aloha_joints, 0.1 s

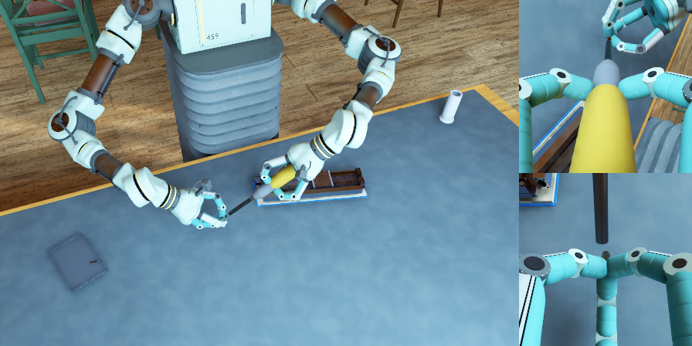R joints 40 47 -51 92 -100 64 -133, 523 -165 44, 20 74 -64, 75 -53 -38, 0, tips 0 -6 133, 7 5 133, -6 5 132. L joints 78 22 -85 73 -81 71 -84, 550 -44 157, -15 -71 -69, -17 -67 73, 24, tips 0 21 132, 16 -10 132, -18 -10 132. Torso joints 346. Base. Camera 1218 -331 986, -63 24 -73, 36 93 0
[1.362, 0.375, -1.476, 1.274, -1.410, 1.247, -1.470, 0.17, 0.000, 0.021, 0.132, 0.016, -0.010, 0.132, -0.018, -0.010, 0.132, 0.701, 0.824, -0.891, 1.598, -1.738, 1.114, -2.313, 0.00, 0.000, -0.006, 0.133, 0.007, 0.005, 0.133, -0.006, 0.005, 0.132, 0.346, 0.000, 0.000, 0.000]

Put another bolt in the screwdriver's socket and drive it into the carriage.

[1.363, 0.376, -1.476, 1.275, -1.410, 1.247, -1.469, 0.07, 0.001, 0.007, 0.122, -0.003, 0.004, 0.114, -0.004, -0.001, 0.121, 0.709, 0.816, -0.896, 1.609, -1.753, 1.112, -2.287, 0.00, 0.000, -0.001, 0.130, 0.001, 0.000, 0.129, -0.003, 0.002, 0.129, 0.346, 0.000, 0.000, 0.000]
